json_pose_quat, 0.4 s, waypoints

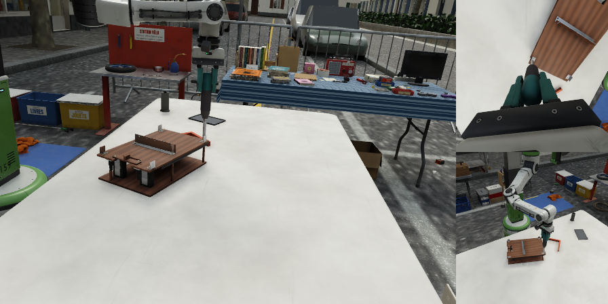R 853 -169 1019, 1 -4 -100, -96 -27 0, 32. Base. Camera 1051 -1332 1266, -9 93 -36, 99 13 7
{"arm": {"position": [0.853, -0.169, 1.019], "rotation": [0.014, 0.796, -0.604, 0.017], "gripper": 0.032}, "base": [0.000, 0.000, 0.000]}

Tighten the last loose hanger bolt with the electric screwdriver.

{"arm": {"position": [0.852, -0.170, 1.021], "rotation": [0.013, 0.796, -0.605, 0.018], "gripper": 0.000}}
